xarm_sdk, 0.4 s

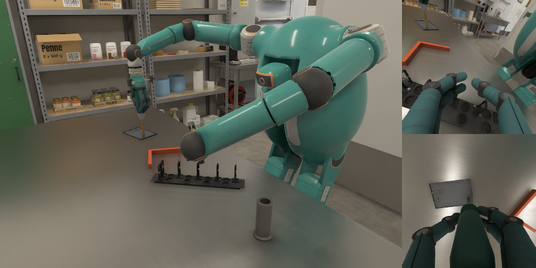R 465 -487 907, -1 2 -100, -23 97 2, 26, tips 0 -22 145, 12 22 146, -12 20 146. L 435 -10 863, -52 -71 -47, -85 47 23, 8, tips 0 13 146, 12 -11 147, -12 -12 146. Base. Camera 883 732 1259, -48 -80 -36, -85 52 -2
right.set_servo_cartesian([465.4, -486.7, 906.6, 178.6, -0.2, -166.8])
right.set_gripper_position(175)
right.move_thumb(0.0, -22.3, 144.7)
right.move_index(11.5, 21.6, 146.0)
right.move_middle(-11.5, 19.8, 146.3)
left.set_servo_cartesian([434.8, -10.3, 862.7, 153.7, -58.6, -96.3])
left.set_gripper_position(52)
left.move_thumb(0.0, 13.0, 145.5)
left.move_index(11.5, -11.5, 146.5)
left.move_middle(-11.5, -12.3, 146.5)
base.move(0.0, 0.0, 0.0)

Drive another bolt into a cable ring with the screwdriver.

right.set_servo_cartesian([464.2, -480.3, 907.5, 178.6, -0.2, -144.3])
right.set_gripper_position(75)
right.move_thumb(0.0, 4.7, 132.7)
right.move_index(11.5, -2.4, 135.3)
right.move_middle(-11.5, 0.8, 138.6)
left.set_servo_cartesian([434.7, -10.5, 862.9, 153.8, -58.6, -96.3])
left.set_gripper_position(53)
left.move_thumb(0.0, 13.0, 145.2)
left.move_index(11.5, -11.7, 146.4)
left.move_middle(-11.5, -12.8, 146.8)
base.move(0.0, 0.1, 0.0)
